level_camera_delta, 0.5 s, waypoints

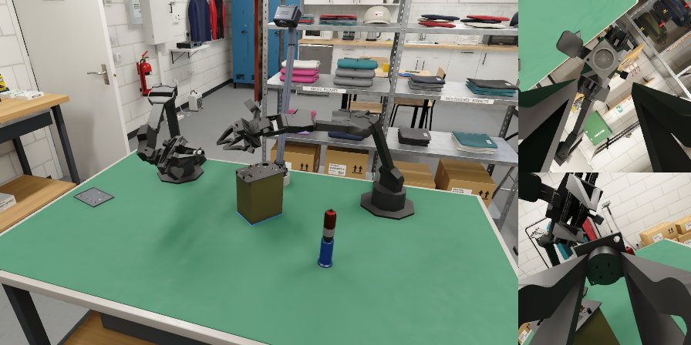R -206 448 1011, 93 -15 -34, -26 37 -89, 24. L -113 407 998, -92 39 12, -36 -64 -68, 42. Camera 1507, 0 45 89, 100 0 0

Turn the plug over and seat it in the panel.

R520489503494498495495 L500500500500500500500
